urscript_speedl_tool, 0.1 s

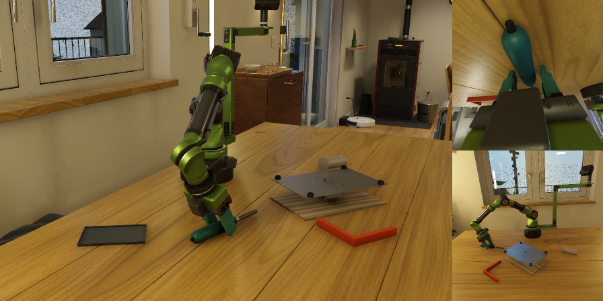R -9 464 1062, 32 87 36, -74 0 67, 50. Camera 1244, 0 26 97, 100 -1 0

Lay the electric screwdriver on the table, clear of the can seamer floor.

speedl(in_tool([-0.029, 0.000, -0.052, 0.00, 0.00, 0.00]), a=5)
rq_move(118)
